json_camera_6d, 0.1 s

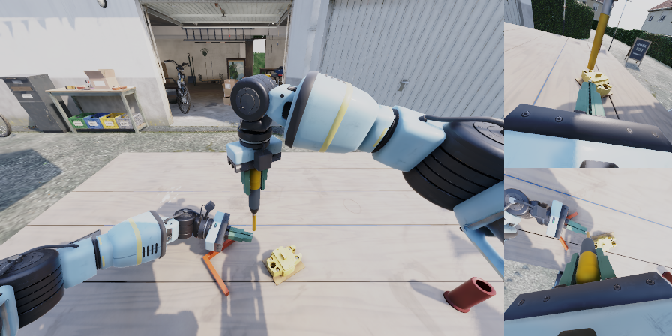R 6 46 417, 0 83 56, 88 -27 40, 31. L -11 217 529, 98 20 -3, -13 55 -82, 2. Base. Camera 550, 0 -83 -56
{"right": {"position": [0.006, 0.046, 0.417], "rotation": [-0.478, -0.491, 0.728, 0.878, -0.269, 0.395], "gripper": 0.031}, "left": {"position": [-0.011, 0.217, 0.529], "rotation": [0.147, -0.811, -0.566, -0.134, 0.550, -0.824], "gripper": 0.002}, "base": [0.000, 0.000, 0.000]}

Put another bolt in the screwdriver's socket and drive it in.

{"right": {"position": [0.006, 0.046, 0.416], "rotation": [-0.478, -0.492, 0.728, 0.878, -0.269, 0.395], "gripper": 0.000}, "left": {"position": [0.000, 0.219, 0.528], "rotation": [0.144, -0.811, -0.567, -0.129, 0.553, -0.823], "gripper": 0.000}, "base": [0.000, 0.000, 0.000]}
